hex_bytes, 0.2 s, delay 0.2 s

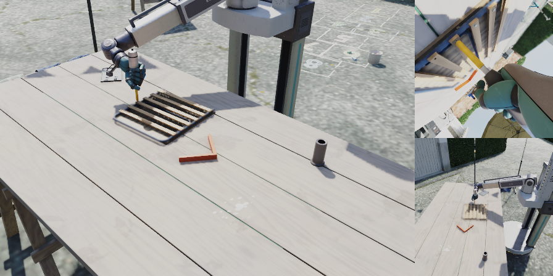R -275 725 1434, 11 12 -99, 94 31 15, 0, tips 36 65 101, 19 31 74, 5 28 74, -8 26 69, -21 27 69. Base. Camera 853, 1 56 83, 100 -1 0

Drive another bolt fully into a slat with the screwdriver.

8077E481D800800800FFF800800800800800800800800800800800800800800800800800800
